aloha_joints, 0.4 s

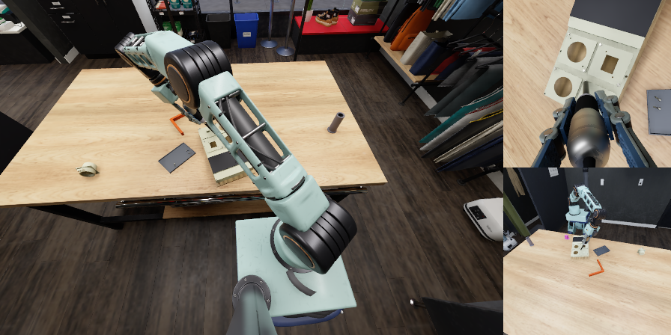R joints -37 57 6 50 -23 90 -10, 546 302 922, -1 -41 -91, -81 54 -23, 30. Torso joints 308. Base. Camera -13 129 1427, 50 -5 -87, -9 -100 0
[-0.638, 1.001, 0.096, 0.874, -0.393, 1.563, -0.173, 0.22, 0.308, 0.000, 0.000, 0.000]

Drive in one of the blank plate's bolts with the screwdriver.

[-0.614, 0.974, 0.116, 0.857, -0.367, 1.557, -0.194, 0.14, 0.308, 0.000, 0.000, 0.000]
